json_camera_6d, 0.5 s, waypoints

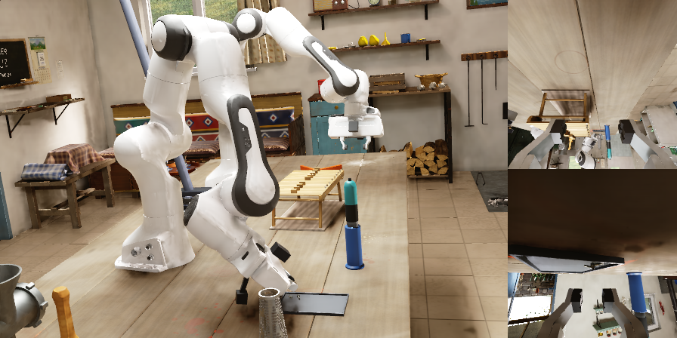R 81 253 1302, 77 60 24, -14 -21 97, 22. L 372 -84 2136, -6 98 -18, 93 -1 -36, 60. Camera 579, -9 -97 -22
{"right": {"position": [0.081, 0.253, 1.302], "rotation": [-0.628, 0.774, 0.075, -0.138, -0.206, 0.969], "gripper": 0.022}, "left": {"position": [0.372, -0.084, 2.136], "rotation": [0.355, 0.193, 0.915, 0.933, -0.010, -0.360], "gripper": 0.060}}

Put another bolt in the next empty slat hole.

{"right": {"position": [0.093, 0.264, 1.303], "rotation": [-0.628, 0.774, 0.076, -0.137, -0.206, 0.969], "gripper": 0.018}, "left": {"position": [0.372, -0.084, 2.136], "rotation": [0.355, 0.193, 0.915, 0.933, -0.011, -0.360], "gripper": 0.060}}
